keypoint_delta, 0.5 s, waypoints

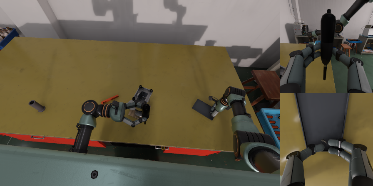R 496 789 348, 0 100 0, 59 0 81, 8, tips 0 -13 129, 12 12 130, -12 12 130. L 17 512 216, 99 0 -10, -10 0 -99, 26, tips 0 22 145, 12 -21 146, -12 -22 146. Base. Camera 799, 0 84 54, 100 0 0

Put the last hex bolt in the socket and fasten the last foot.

R500506499498501497504500504t500501500i500500500m500501500 L500499500502500514499500485t500477490i500519492m500517495 B500500500
